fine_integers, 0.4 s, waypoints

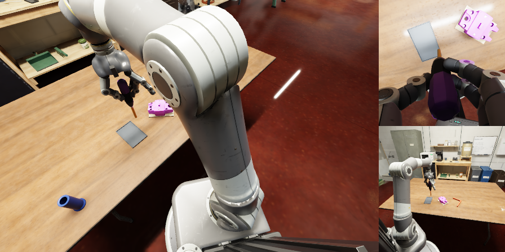R 500 299 268, -5 -5 -100, 27 -96 3, 21, tips 0 -25 174, 30 11 175, 0 20 178, -30 95 176. Base. Camera 10 143 700, 56 -11 -82, -19 -98 0
49960,29869,26840,30713,4274,-800,2092,0,-2468,17362,3034,1094,17535,0,1954,17791,-3034,9489,17628,0,0,0

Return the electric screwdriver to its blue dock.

37403,39751,28873,30710,4282,-895,584,0,-300,16471,3034,-232,16931,0,-303,16827,-3034,9546,17596,-11,1,2
